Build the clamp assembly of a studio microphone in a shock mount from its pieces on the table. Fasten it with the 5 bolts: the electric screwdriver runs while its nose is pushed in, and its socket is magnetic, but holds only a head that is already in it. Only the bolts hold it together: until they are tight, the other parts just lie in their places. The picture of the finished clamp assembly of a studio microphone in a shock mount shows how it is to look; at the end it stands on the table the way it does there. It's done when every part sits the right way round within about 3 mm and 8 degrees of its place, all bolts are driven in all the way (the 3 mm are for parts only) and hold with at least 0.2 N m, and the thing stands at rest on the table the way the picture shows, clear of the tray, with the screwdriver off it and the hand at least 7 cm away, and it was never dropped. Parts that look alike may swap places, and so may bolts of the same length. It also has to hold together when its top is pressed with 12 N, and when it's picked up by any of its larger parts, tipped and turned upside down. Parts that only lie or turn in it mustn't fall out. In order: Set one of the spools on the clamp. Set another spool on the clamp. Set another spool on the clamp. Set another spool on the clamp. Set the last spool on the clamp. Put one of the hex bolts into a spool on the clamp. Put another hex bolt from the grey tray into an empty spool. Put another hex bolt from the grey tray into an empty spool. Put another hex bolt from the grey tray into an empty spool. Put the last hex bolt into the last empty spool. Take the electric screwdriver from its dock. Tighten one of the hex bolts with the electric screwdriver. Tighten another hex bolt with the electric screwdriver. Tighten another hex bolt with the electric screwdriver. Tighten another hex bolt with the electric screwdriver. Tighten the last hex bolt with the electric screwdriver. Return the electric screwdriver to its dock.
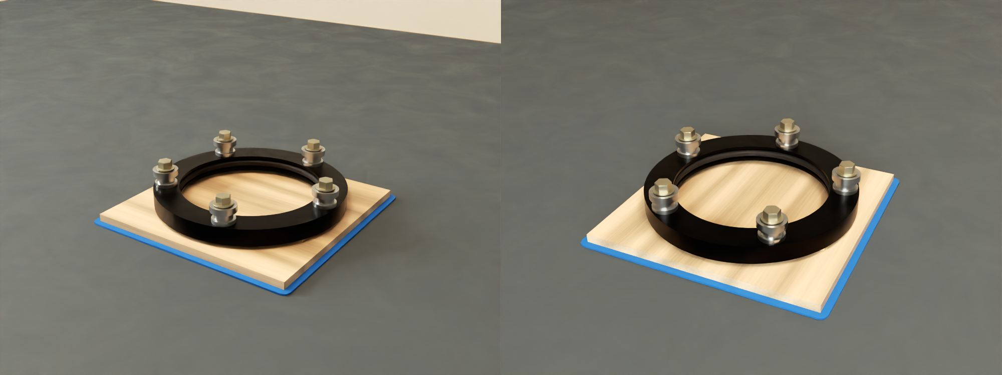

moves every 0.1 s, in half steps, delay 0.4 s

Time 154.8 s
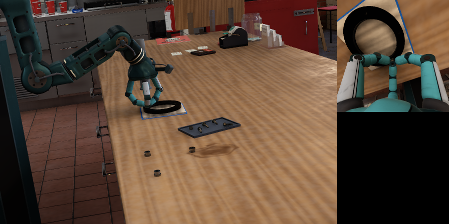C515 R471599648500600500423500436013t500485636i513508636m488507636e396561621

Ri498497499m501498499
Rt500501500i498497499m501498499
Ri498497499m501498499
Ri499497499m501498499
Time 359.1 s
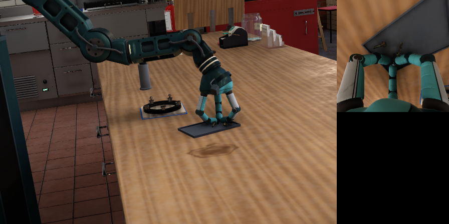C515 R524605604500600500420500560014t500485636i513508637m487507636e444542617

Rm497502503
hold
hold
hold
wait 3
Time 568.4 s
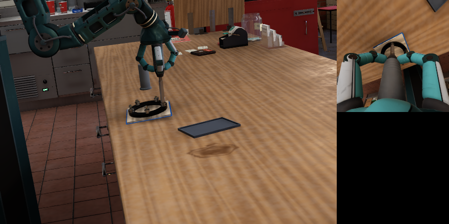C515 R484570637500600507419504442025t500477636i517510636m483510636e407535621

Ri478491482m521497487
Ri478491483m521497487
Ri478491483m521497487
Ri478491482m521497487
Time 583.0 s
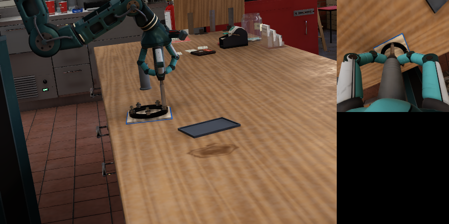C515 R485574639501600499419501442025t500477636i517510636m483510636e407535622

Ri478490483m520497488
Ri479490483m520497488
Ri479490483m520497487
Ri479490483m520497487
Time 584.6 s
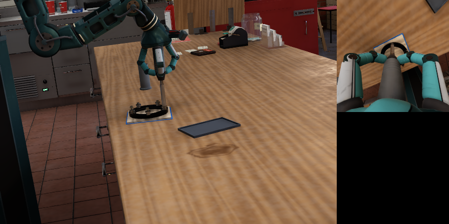C515 R484574639501600499419501442025t500477636i517510636m483510636e407535622

Ri479490483m520497487
Ri479490483m520497487
Ri479490483m520497488
Ri478490483m520497488
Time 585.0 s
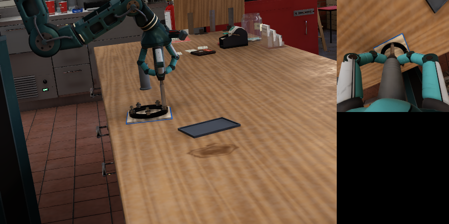C515 R484574639501600499419501442025t500477636i517510636m483510636e407535622

Ri478490483m520497488
Ri479490483m520497487
Ri479490483m520497487
Ri479490483m520497488
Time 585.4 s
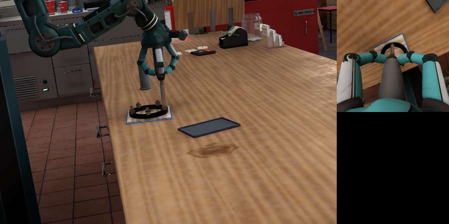C515 R484574639501600499419501442025t500477636i517510636m483510636e407535622

Ri479490483m520497488
Ri479490482m520497487
Ri479490482m520497487
Ri479490483m520497487
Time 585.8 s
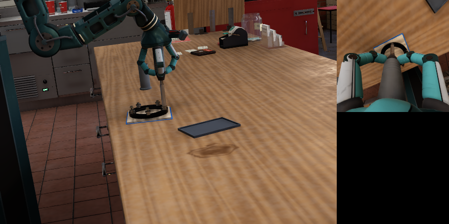C515 R484574639501600499419501442025t500477636i517510636m483510636e407535622

Ri479490483m520497487
Ri479490483m520497488
Ri479490483m520497488
Ri479490482m520497487
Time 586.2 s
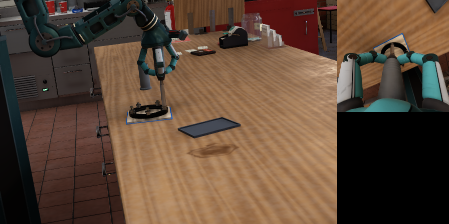C515 R484574639501600499419501442025t500477636i517510636m483510636e407535622

Ri478490482m520497487
Ri479490483m520497488
Ri479490483m520497487
Ri479490483m520497487
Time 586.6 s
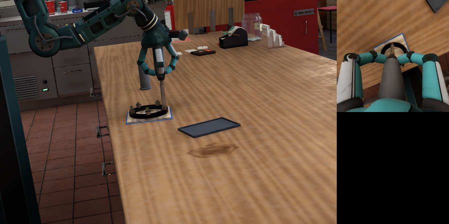C515 R484574639501600499419501442025t500477636i517510636m483510636e407535622

Ri479490482m520497487
Ri479490482m520497487
Ri479490483m520497488
Ri479490483m520497487
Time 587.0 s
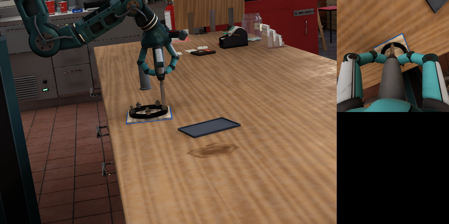C515 R484574639501600499419501442025t500477636i517510636m483510636e407535622

Ri479490483m520497488
Ri479490482m520497487
Ri479490482m520497487
Ri479490483m520497488
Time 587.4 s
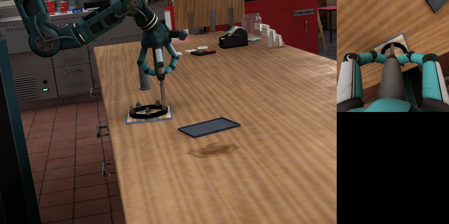C515 R484574639501600499419501442025t500477636i517510636m483510636e407535622

Ri479490483m520497487
Ri479490483m520497488
Ri479490482m520497487
Ri479490482m520497487
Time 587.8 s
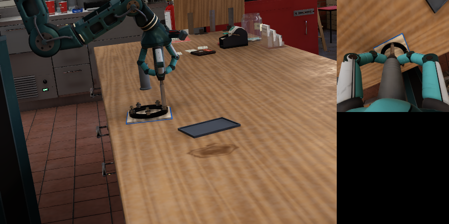C515 R484574639501600499419501442025t500477636i517510636m483510636e407535622

Ri479490483m520497488
Ri479490483m520497487
Ri479490483m520497488
Ri479490482m520497487
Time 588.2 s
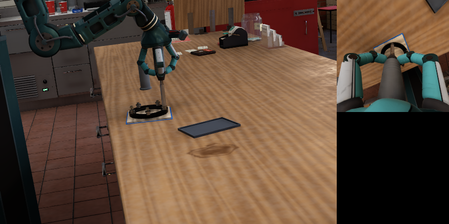C515 R484574639501600499419501442025t500477636i517510636m483510636e407535622

Ri479490482m520497487
Ri479490483m520497488
Ri479490483m520497488
Ri479490483m520497488
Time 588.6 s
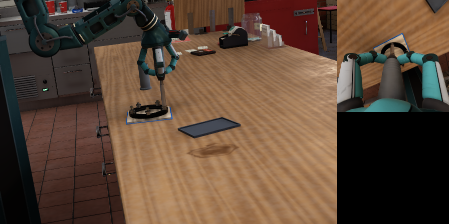C515 R484574639501600499419501442025t500477636i517510636m483510636e407535622

Ri479490482m520497487
Ri479490482m520497487
Ri479490483m520497488
Ri479490483m520497488
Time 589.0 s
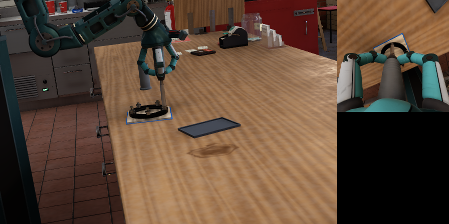C515 R484574639501600499419501442025t500477636i517510636m483510636e407535622

Ri479490482m520497487
Ri479490482m520497487
Ri479490483m520497488
Ri479490483m520497488
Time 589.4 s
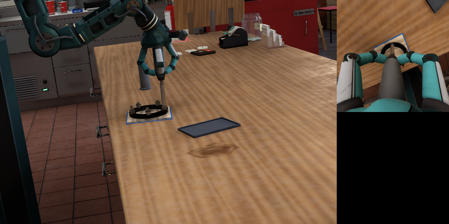C515 R484574639501600499419501442025t500477636i517510636m483510636e407535622

Ri479490482m520497487
Ri479490482m520497487
Ri479490482m520497487
Ri479490483m520497488
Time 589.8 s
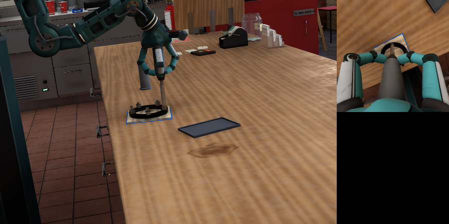C515 R484574639501600499419501442025t500477636i517510636m483510636e407535622

Ri479490483m520497488
Ri479490483m520497488
Ri479490482m520497487
Ri479490482m520497487
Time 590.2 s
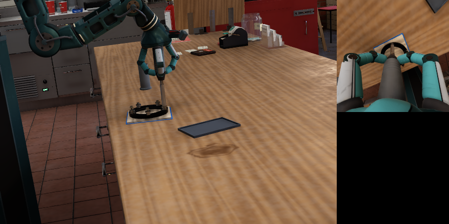C515 R484574639501600499419501442025t500477636i517510636m483510636e407535622

Ri479490483m520497488
Ri479490483m520497488
Ri479490482m520497487
Ri479490482m520497487
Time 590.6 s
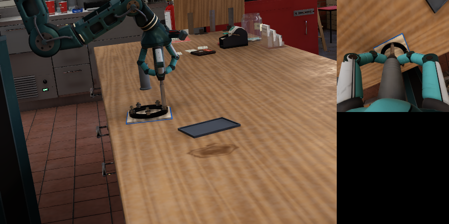C515 R484574639501600499419501442025t500477636i517510636m483510636e407535622

Ri479490483m520497488
Ri479490483m520497488
Ri479490482m520497487
Ri479490482m520497487
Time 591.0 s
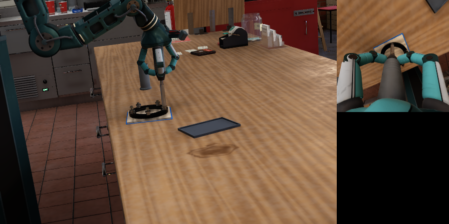C515 R484574639501600499419501442025t500477636i517510636m483510636e407535622

Ri479490483m520497488
Ri479490483m520497488
Ri479490482m520497487
Ri479490482m520497487
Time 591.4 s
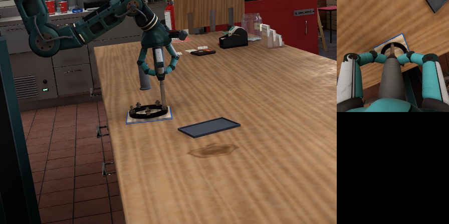C515 R484574639501600499419501442025t500477636i517510636m483510636e407535622

Ri479490483m520497488
Ri479490483m520497488
Ri479490482m520497487
Ri479490482m520497487
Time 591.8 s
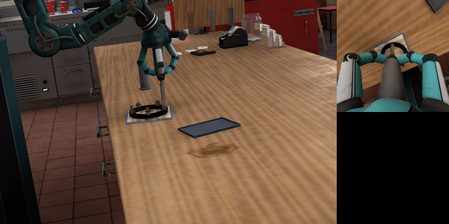C515 R484574639501600499419501442025t500477636i517510636m483510636e407535622

Ri479490483m520497488
Ri479490483m520497488
Ri479490482m520497487
Ri479490482m520497487
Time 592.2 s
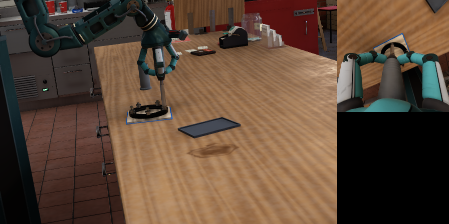C515 R484574639501600499419501442025t500477636i517510636m483510636e407535622

Ri479490482m520497487
Ri479490483m520497488
Ri479490483m520497488
Ri479490482m520497487
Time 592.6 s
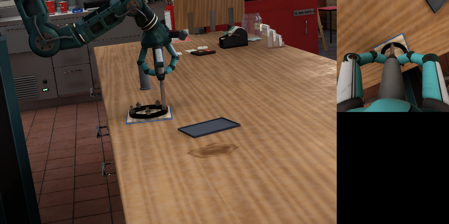C515 R484574639501600499419501442025t500477636i517510636m483510636e407535622

R500502500i479490482m520497487
R500504500i479490483m520497488
R500506500i479490483m520497488
R500508500i479490482m520497487
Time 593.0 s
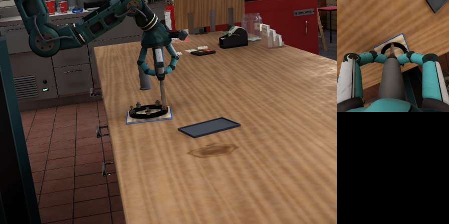C515 R484574639501600499419501442025t500477636i517510636m483510636e407535622

R500508500i479490482m520497487
R500510500i479490483m520497488
Ri479490483m520497487
R500508500i478489482m520497487
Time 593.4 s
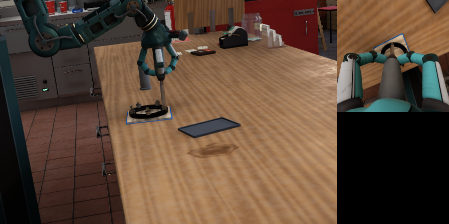C515 R484574639501600499419501442025t500477635i517510636m483510636e407535622

Ri479490483m520497487
Ri480490484m520497488
Ri479490483m520497487
R500502500i479490483m520497487
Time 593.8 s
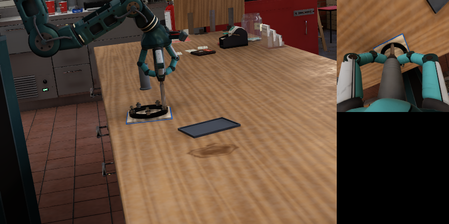C515 R485574639501600499419501441025t500477635i517510636m483510636e407535622

R500466500i479490483m520497487
R500426500i479490483m520497487
R500434500i479490482m520497487
Ri479490482m520497487
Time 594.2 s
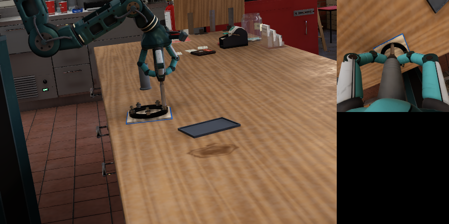C515 R485574639501600499419501442025t500477635i517510636m483510636e407535622

R498494499i479490483m520497488
Ri479490483m520497488
Ri479490483m520497488
Rt500514490i479489482m520497487
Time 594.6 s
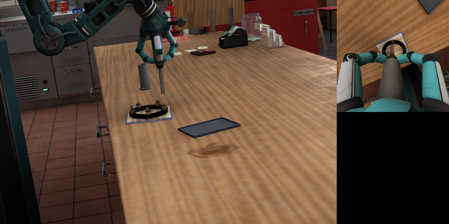C515 R484564639502600499419501442025t500477636i517510636m483510636e410534622

Ri479489482m520497487
Ri479490483m520497488
Ri479490483m520497487
Ri479490483m520497488
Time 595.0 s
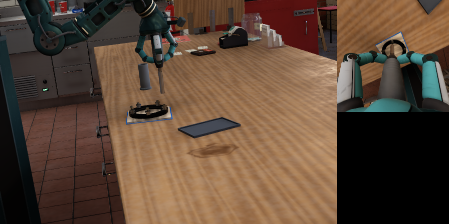C515 R484564639501600499419501442025t500477636i517510636m483510636e410534622

Ri479489482m520497487
Ri479489482m520497487
Ri479490483m520497487
Ri479490483m520497487
Ri479489483m520497488
Ri479489482m520497487
Ri479489482m520497487
Ri479490483m520497487
Ri479490483m520497487
Ri479489483m520497488
Ri479489482m520497487
Ri479489483m520497488
Ri479490483m520497487
Ri479490483m520497487
Ri479489483m520497488
Ri479489482m520497487
Ri479489482m520497487
Ri479490483m520497487
Ri479490483m520497487
Ri479489483m520497488
Ri479489482m520497487
Ri479489482m520497487
Ri479489483m520496487
Ri479490483m520496487
Ri479489483m520496487
Ri479489483m520496488
Ri479489483m520496488
Ri479489482m520496487
Ri479489483m520496487
Ri479489483m520496487
Ri479489483m520496487
Ri479489483m520496487
Ri479489483m520496487
Ri479489483m520496487
Ri479489483m520496487
Ri479489483m520496487
Ri479489483m520496487
Ri479489483m520496487
Ri479489483m520496487
Ri479489483m520496487
Ri479489483m520496487
Ri479489483m520496487
Ri479489483m520496487
Ri479489483m520496487
Ri479489483m520496487
Ri479489483m520496487
Ri479489483m520496487
Ri479489483m520496487
Ri479489483m520496487
Ri479489483m520496487
Ri479489483m520496487
Ri479489483m520496487
Ri479489483m520496487
Ri479489483m520496487
Ri479489483m520496487
Ri479489483m520496487
Ri479489483m520496487
Ri479489483m520496487
Ri479489483m520496487
Ri479489483m520496487
Ri479489483m520496487
Ri479489483m520496487
Ri479489483m520496487
Ri479489483m520496487
Ri479489483m520496487
Ri479489483m520496487
Ri479489483m519496487
Ri479489483m519496487
Ri479489483m520496487
Ri479489483m520496487
Ri479489483m519496487
Ri479489483m519496487
Ri479489483m519496487
Ri479489483m519496487
Ri479489483m519496487
Ri479489483m519496487
Ri479489483m519496487
Ri479489483m519496487
Ri479489483m519496487
Ri479489483m519496487
Ri479489483m519496487
Ri479489483m519496487
Ri479489483m519496487
Ri479489483m519496487
Ri479489483m519496487
Ri479489483m519496487
R498498499500496500500i479489483m519496487
R490500492501486498500i479489483m519496487
R477504481503470497500t500514489i480489483m519496487
R458508465505448495500i480489483m519496487
R450510455506434492500m519496487
R449514453506432492500i479489482m519496487
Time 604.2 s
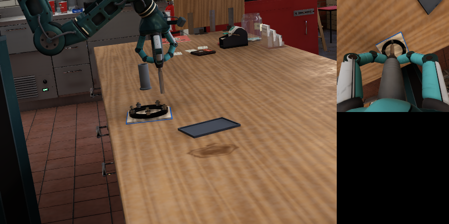C515 R484564639501600499419501441025t500477636i517510636m483510636e410534622

R457516461504440493500m519496487
R476518479501466496500i480489483m519496487
R492518494500488500500i480489483m519496487
R498510500i479489483m519496487
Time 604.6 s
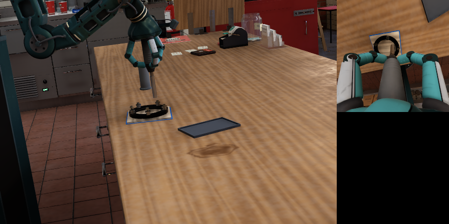C515 R477565632505600504445506417025t500477636i517510636m483510636e403535619

R500502500m519496487
Ri479489483m519496487
Ri480489483m519496487
Ri480489483m519496487
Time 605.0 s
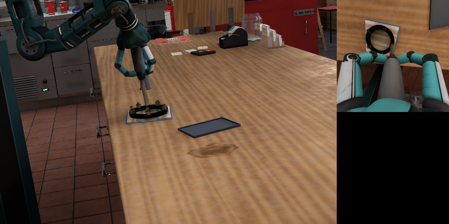C515 R471570627508599508471510405025t500477636i517510636m483510636e400536618

Ri479489483m519496487
Rm519496487
Rm519496487
Ri480489483m519496487
Ri480489483m519496487
Ri479489483m519496487
Rm519496487
Rm519496487
Ri480489483m519496487
Ri480489483m519495487
Ri479489483m519495487
Rm519495487
Rm519495487
Ri480489483m519495487
Ri480489483m519495487
Ri480489483m519495487
Ri479489483m519495487
Rm519495487
Rm519495487
Ri480489483m519495487
Ri480489483m519495487
Ri480489483m519495487
Ri479489483m519495487
Rm519495487
Rm519495487
Rm519495487
Rm519495487
Rm519495487
Rm519495487
Rm519495487
Rm519495487
Rm519495487
Rm519495487
Rm519495487
Rm519495487
Rm519495487
Rm519495487
Rm519495487
Rm519495487
Rm519495487
Rm519495487
Rm519495487
Rm519495487
Rm519495487
Rm519495487
Rm519495487
Rm519495487
Rm519495487
Rm519495487
Rm519495487
Rm519495487
Rm519495487
Rm519495487
Rm519495487
Rm519495487
Rm519495487
Rm519495487
Rm519495487
Rm519495487
Rm519495487
Rm519495487
Rm519495487
Rm519495487
Rm519495487
Rm519495487
Rm519495487
Rm519495487
Rm519495487
Rm519495487
R500502502498500500500m519495487
R501502504496500501500m519495487
R500502502m519495487
Rm519495487
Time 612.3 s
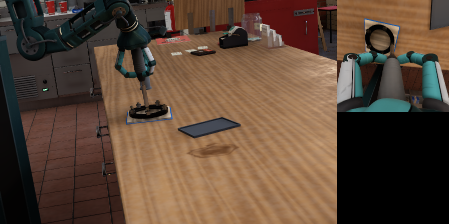C515 R471570627507599508471509405025t500477636i517510636m483510636e400536618

R500502500m519495487
Rm519495487
R498502500m519495487
Rm519495487
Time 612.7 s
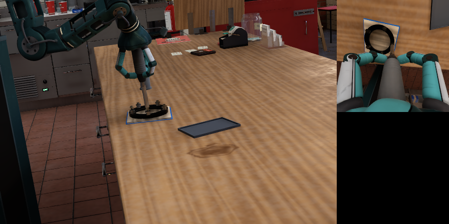C515 R471571628507600506471507405025t500477636i517510636m483510636e400536618

R500504500m519495487
R502506500m519495487
Rm519495487
Rm519495487
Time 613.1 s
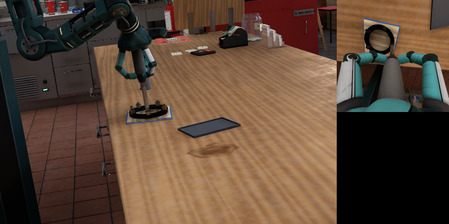C515 R471571628507600506471508405025t500477635i517510636m483510636e400536618

Rt500515490m519495487
R500504502m519495487
Rm519495487
R500504500i480488483m519495487
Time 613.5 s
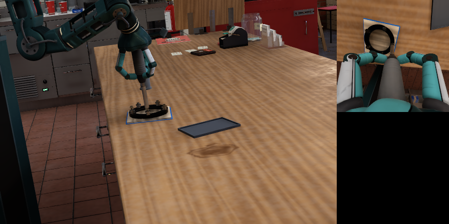C515 R471571628507600506471508405025t500477635i517510636m483510636e400536618

Rm519494487
Rm519494487
Rm519494487
Rm519494487
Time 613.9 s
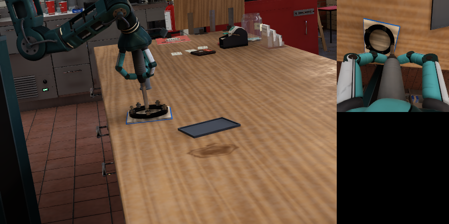C515 R471571628507600506471508405025t500477636i517510636m483510636e400536618

Rm519494487
Rm519494487
Rm519494487
Rm519494487
Rm519494487
Rm519494487
Rm519494487
Rm519494487
Rm519494487
Rm519494487
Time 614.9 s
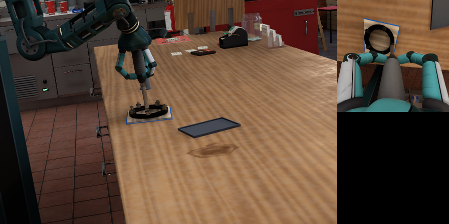C515 R471571628507600506471508405025t500477636i517510636m483510636e400536618

Rm519494487
Rm519494487
Rm519494487
Rm519494487
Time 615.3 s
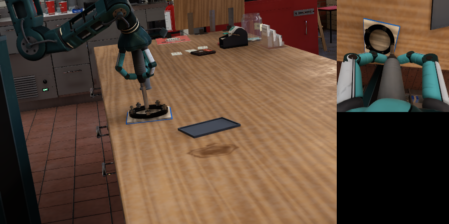C515 R471571628507600506471508405025t500477636i517510636m483510636e400536618

Rm519494487
Rm519494487
Rm519494486
Rm519494486
